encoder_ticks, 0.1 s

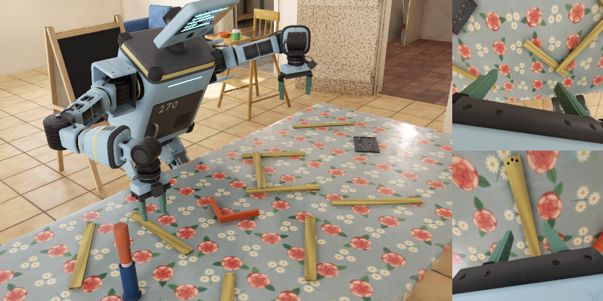R joints 107 67 -82 95 -95 87 -152, 510 -435 65, -1 0 -100, 2 100 0, 58. L joints 140 57 -92 106 -75 101 31, 482 299 252, 0 0 -100, -35 -94 0, 110. Torso joints 357. Base. Camera 1505 -1066 810, -65 62 -43, 70 71 -4
3269,2813,1117,3125,963,3033,322,58,3643,2693,999,3257,1190,3193,2396,110,357,0,0,2048

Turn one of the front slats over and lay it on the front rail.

3237,2807,1109,3115,948,2995,321,58,3643,2693,999,3257,1190,3193,2396,110,357,0,0,2048
